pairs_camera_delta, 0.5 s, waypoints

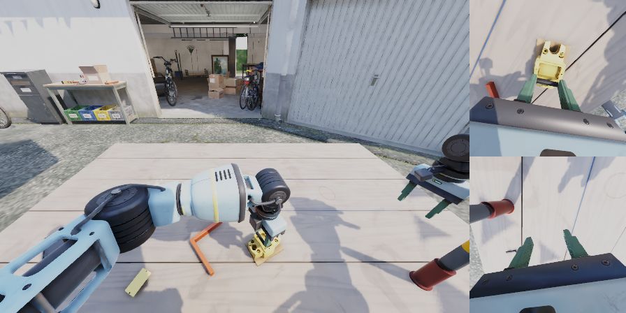R 571 154 493, -3 84 55, -36 -52 77, 60. L 87 247 492, 0 83 55, 46 49 -74, 43. Base. Camera 562, 0 -83 -56

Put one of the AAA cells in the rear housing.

R: position x=+91 y=+61 z=-45 rotation rx=-0.6 ry=-1.7 rz=-0.6 grip=-4 | L: position x=+2 y=+2 z=+2 rotation rx=+0.3 ry=+0.0 rz=-0.1 grip=-3 | base forward=+0 left=+1 turn_left=+0.0
